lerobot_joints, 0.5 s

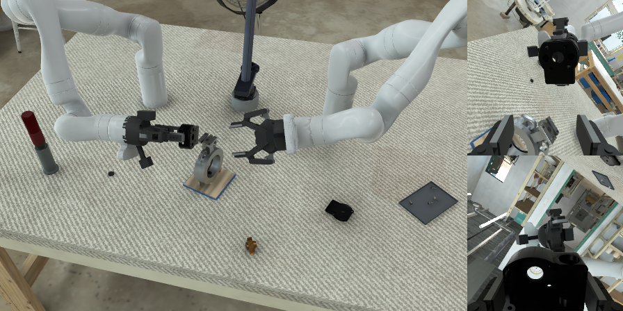R joints -21 57 -26 107 -79 77 13, 501 -55 268, 1 100 9, -83 6 -55, 68. L joints -41 51 -56 110 -47 44 75, 478 83 262, 1 -94 -33, -63 -26 73, 62. Camera 1250 253 989, -69 -16 -70, -23 97 0
{"right_j1.pos": -21.4, "right_j2.pos": 57.3, "right_j3.pos": -25.8, "right_j4.pos": 107.4, "right_j5.pos": -78.9, "right_j6.pos": 76.5, "right_j7.pos": 12.6, "right_grip.pos": 80, "left_j1.pos": -41.4, "left_j2.pos": 51.1, "left_j3.pos": -56.4, "left_j4.pos": 109.9, "left_j5.pos": -47.1, "left_j6.pos": 43.6, "left_j7.pos": 74.8, "left_grip.pos": 72}

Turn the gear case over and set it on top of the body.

{"right_j1.pos": -16.2, "right_j2.pos": 36.7, "right_j3.pos": -20.9, "right_j4.pos": 111.6, "right_j5.pos": -72.0, "right_j6.pos": 62.7, "right_j7.pos": 5.9, "right_grip.pos": 70, "left_j1.pos": -50.6, "left_j2.pos": 43.1, "left_j3.pos": -51.4, "left_j4.pos": 110.6, "left_j5.pos": -32.7, "left_j6.pos": 51.5, "left_j7.pos": 82.6, "left_grip.pos": 25}
